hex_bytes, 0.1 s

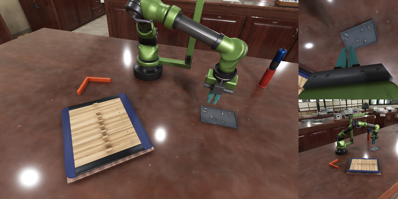R 254 402 468, 6 98 17, 92 2 -40, 11. Camera 508, 2 66 75, 100 -2 0

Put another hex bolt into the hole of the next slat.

8108CB84E7DC769971E1C
